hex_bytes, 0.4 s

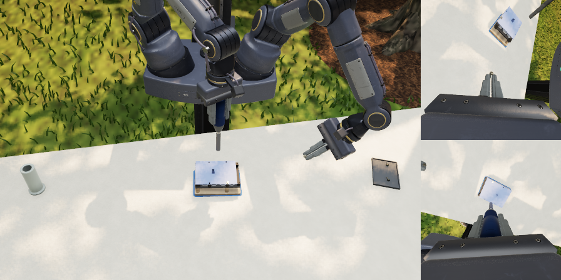R 26 680 797, 0 100 1, -85 0 -53, 32. L 293 820 789, -65 76 7, -41 -43 80, 3. Base. Camera 920, 0 69 72, 100 0 0

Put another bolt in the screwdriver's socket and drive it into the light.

800800800800800800FFFB22A04B206B1AAFBA1FED800800800
